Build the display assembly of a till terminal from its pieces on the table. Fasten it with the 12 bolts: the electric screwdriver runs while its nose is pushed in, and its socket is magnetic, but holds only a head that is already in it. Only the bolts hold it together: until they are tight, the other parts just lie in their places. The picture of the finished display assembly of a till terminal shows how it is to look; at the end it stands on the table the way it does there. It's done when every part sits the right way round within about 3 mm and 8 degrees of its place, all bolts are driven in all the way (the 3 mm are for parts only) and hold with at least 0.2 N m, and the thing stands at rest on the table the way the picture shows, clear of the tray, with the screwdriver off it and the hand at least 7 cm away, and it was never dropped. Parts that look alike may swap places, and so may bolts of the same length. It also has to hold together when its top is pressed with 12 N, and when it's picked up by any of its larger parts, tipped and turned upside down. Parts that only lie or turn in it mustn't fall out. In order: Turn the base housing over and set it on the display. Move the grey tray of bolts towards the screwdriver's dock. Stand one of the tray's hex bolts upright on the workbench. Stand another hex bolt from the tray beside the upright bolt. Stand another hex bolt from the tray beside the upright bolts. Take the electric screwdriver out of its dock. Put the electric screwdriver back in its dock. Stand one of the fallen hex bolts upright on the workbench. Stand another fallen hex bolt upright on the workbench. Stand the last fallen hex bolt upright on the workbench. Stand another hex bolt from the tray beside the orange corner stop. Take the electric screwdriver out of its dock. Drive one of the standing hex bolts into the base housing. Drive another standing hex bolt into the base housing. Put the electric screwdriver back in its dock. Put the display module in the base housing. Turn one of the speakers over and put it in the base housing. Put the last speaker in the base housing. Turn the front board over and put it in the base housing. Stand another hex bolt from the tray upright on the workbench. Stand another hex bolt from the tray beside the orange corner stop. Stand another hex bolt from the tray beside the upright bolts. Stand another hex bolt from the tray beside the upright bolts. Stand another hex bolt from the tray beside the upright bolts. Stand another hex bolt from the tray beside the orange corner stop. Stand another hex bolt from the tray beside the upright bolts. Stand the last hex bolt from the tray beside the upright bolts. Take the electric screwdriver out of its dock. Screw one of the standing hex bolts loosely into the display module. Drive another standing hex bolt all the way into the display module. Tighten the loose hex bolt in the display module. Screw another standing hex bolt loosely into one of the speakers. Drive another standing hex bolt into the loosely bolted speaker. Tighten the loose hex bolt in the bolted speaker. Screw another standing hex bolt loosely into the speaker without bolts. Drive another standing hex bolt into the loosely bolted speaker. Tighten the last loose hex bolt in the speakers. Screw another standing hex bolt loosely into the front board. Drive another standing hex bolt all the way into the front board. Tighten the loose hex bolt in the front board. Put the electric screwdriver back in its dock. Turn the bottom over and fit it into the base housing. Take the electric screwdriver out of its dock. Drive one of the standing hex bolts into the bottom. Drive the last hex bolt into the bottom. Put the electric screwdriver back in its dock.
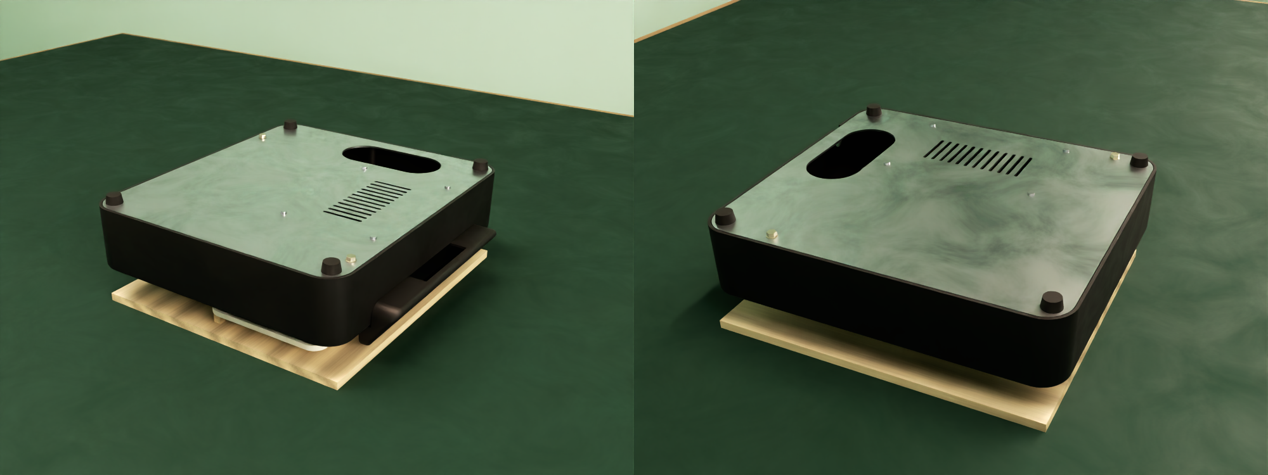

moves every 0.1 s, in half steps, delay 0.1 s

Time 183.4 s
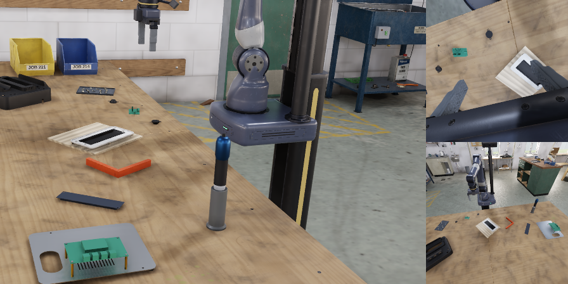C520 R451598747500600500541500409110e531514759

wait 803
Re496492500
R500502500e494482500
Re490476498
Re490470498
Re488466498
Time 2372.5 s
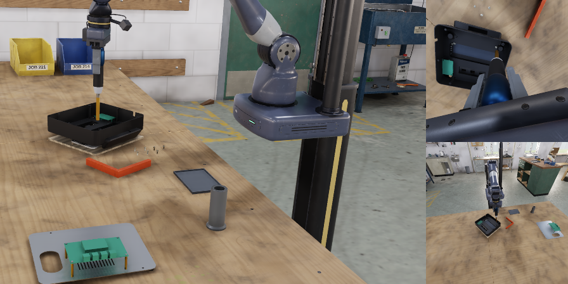C520 R423606681499600499498499400035e500521708

R526496503500488500500
R548496503500478500500
R568494504500470500500
R584496502500464500500
R594498504500458500500
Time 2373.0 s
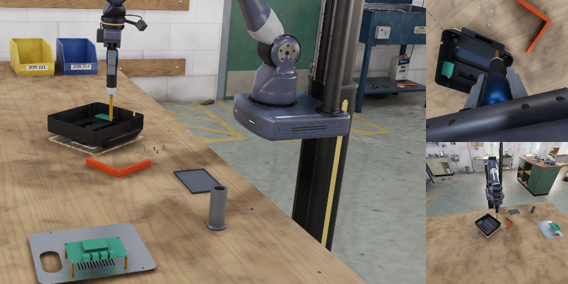C520 R435606681498600499517499401035e507515709

R600498506500456500500
R598500506500456500500
R588508506500460498500
R578522504500466498500
R556540501500476500500
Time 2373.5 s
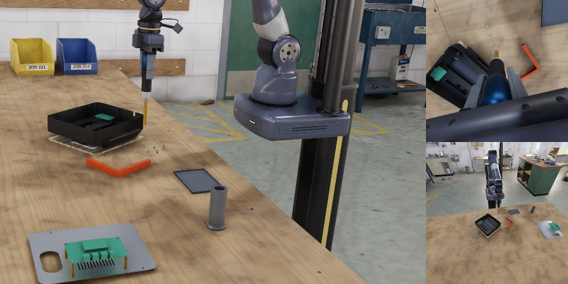C520 R461608682499600499554500416035e525504713

R534556499500484500500
R514562498
R502558500
R498540502
R498522502
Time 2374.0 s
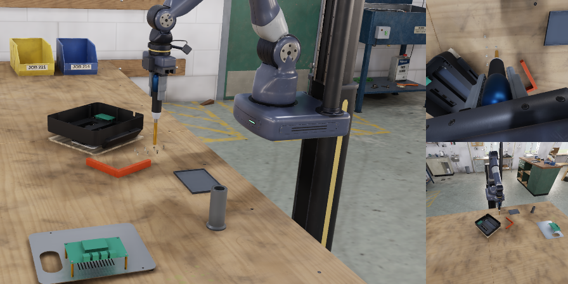C520 R467624682499600499562500422035e522506710

R500508502
R502500502
hold
hold
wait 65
R506498504
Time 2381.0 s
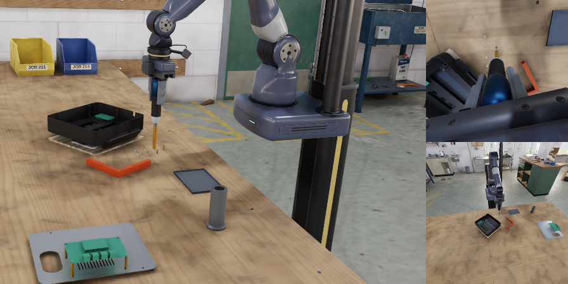C520 R467626682499600498562500422035e520507709

R510500508500498500500
R512500508
R510500506
R506500504
R502500504
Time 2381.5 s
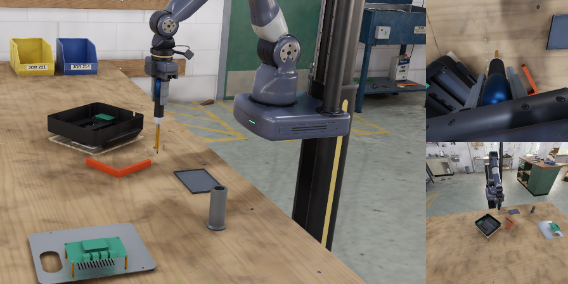C520 R469627683499600498563500422035e521506710

R502500502
R502500500
hold
hold
R500498502
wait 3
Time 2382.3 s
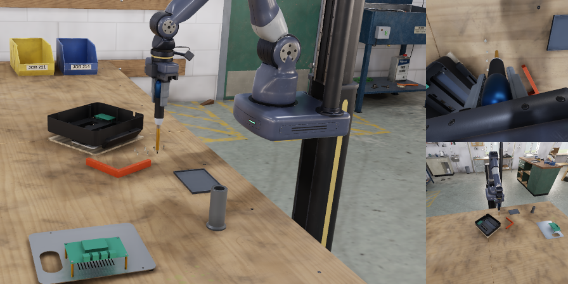C520 R469627683499600499563500422035e521507710

hold
hold
hold
hold
hold
hold
hold
hold
hold
hold
hold
hold
hold
hold
hold
hold
hold
hold
hold
hold
hold
hold
hold
hold
hold
hold
hold
R502498500
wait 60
R502494500
hold
hold
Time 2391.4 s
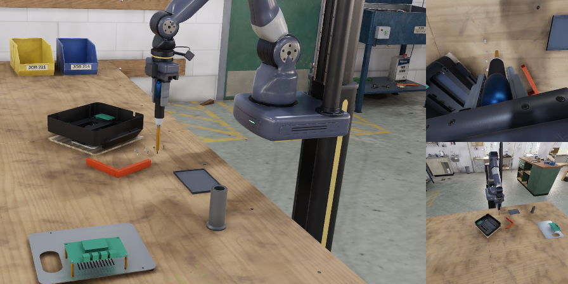C520 R469627683499600499563500422035e521507710

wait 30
R500498502
R500502502e502508500
hold
hold
hold
hold
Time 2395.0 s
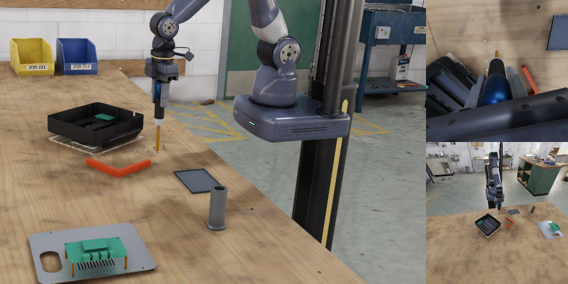C520 R469628683499600499563500422035e521507710

hold
hold
hold
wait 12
R502498500
R502500502
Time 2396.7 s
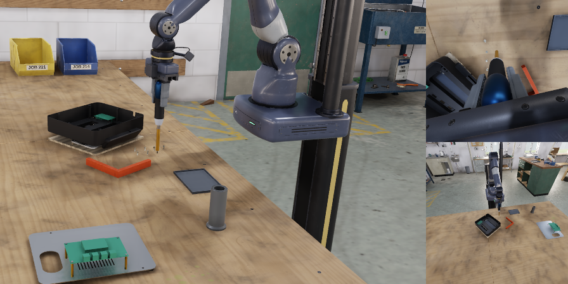C520 R469628683499600499563500422035e521507710

R500500502
hold
R500492502
R500486502
R502464500
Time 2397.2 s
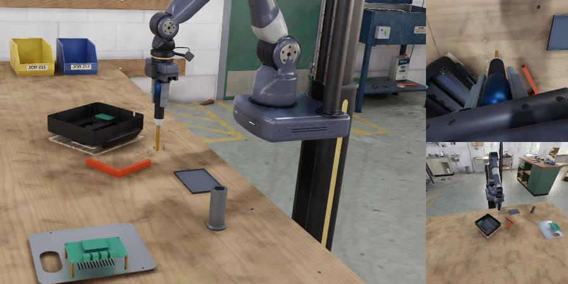C520 R469627683499600499563500422035e521507710

R502442500
R502430500
R500432502
R500456502
R498482502
